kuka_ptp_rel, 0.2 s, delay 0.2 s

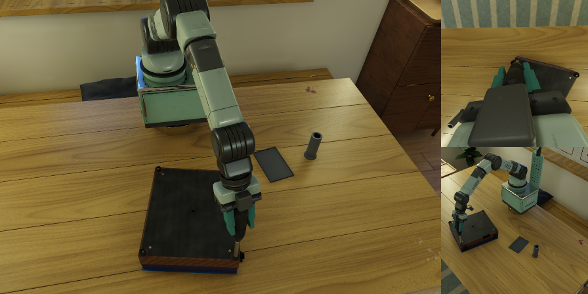R joints -8 49 2 70 0 42 -1, 663 87 254, 31 8 -95, 18 -98 -3, 38. Camera 1063 -76 973, -66 17 -73, 20 98 5

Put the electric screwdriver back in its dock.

PTP_REL {A1 -1.08, A2 -1.49, A3 0.18, A4 -0.82, A5 -0.17, A6 2.38, A7 0.34}
GRIP(0.0)
